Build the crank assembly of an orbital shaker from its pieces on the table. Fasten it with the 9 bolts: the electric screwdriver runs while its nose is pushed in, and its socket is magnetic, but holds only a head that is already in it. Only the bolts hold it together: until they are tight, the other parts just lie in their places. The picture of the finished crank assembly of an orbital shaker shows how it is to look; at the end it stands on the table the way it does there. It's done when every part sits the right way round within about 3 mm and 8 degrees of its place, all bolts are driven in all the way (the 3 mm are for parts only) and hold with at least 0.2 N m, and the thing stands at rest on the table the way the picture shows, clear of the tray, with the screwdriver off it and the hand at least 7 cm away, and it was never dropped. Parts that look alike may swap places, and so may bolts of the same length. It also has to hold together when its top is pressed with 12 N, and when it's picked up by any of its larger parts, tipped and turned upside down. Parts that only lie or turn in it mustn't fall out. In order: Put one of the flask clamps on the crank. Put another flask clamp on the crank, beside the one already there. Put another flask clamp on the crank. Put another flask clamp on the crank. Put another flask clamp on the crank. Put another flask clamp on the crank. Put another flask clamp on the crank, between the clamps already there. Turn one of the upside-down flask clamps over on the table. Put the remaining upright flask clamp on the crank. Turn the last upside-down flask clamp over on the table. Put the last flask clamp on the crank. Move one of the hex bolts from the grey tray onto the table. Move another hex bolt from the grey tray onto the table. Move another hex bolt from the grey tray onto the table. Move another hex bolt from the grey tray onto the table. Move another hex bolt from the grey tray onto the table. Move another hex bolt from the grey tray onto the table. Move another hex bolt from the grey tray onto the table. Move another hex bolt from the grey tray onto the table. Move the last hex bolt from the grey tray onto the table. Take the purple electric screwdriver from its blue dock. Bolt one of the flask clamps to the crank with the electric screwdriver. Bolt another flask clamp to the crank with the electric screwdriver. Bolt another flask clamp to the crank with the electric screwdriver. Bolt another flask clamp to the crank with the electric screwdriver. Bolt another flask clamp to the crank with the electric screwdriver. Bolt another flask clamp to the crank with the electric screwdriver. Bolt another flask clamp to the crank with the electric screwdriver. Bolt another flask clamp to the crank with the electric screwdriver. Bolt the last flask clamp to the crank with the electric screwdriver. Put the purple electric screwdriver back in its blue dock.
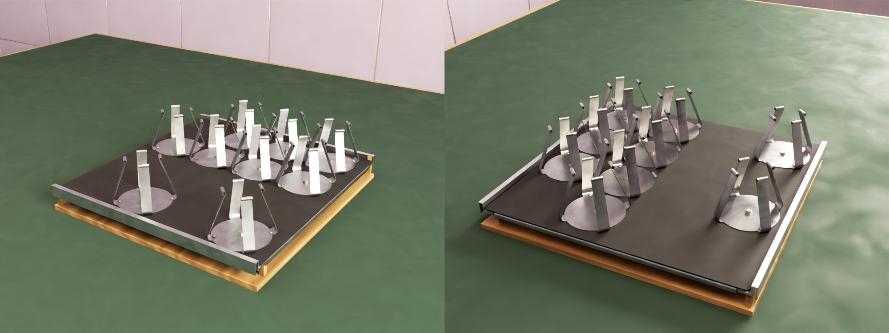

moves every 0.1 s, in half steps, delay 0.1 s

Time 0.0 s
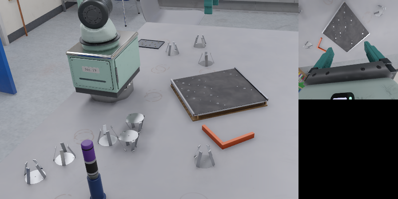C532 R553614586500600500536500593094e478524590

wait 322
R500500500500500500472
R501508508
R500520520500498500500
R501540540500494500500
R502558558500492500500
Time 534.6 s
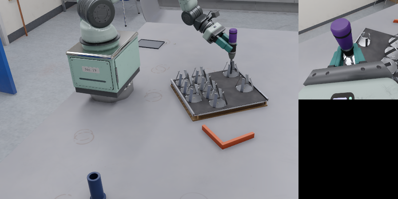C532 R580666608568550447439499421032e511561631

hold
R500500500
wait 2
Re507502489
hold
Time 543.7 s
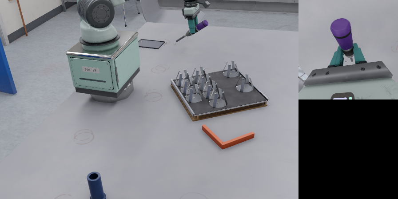C532 R547680698507600497458500409032e516576637

R480536552507496513500
R488534529505498508500
R497524510
hold
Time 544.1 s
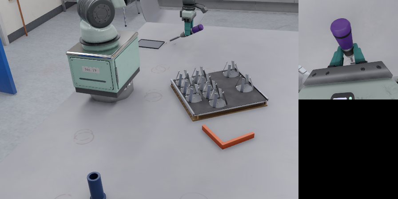C532 R542687709496600501460499408032e517589643

R500502502
hold
hold
hold
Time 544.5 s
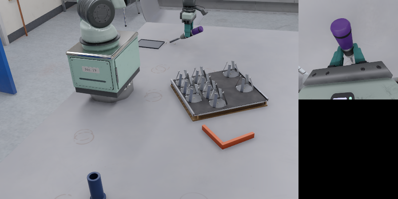C532 R542689710496600502460500408032e517590643

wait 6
R500500500502500502500
R498508500505500508500
R496518500507500513500
R496524500507500517500
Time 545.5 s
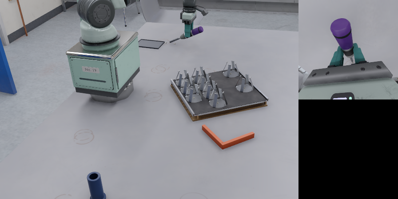C532 R542690710494600503460500408032e518591642

R496522500507500517500
R492518503505500514500
R492510503502500506500
R490504505502500502500
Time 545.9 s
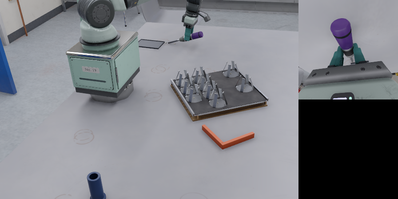C532 R541695710482598508460500408032e521598640

R492500503
R494498502
hold
hold
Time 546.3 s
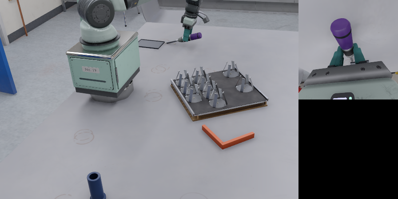C532 R539695710481598509460500408032e521599640

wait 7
R502500500
R504500500
hold
R500498502
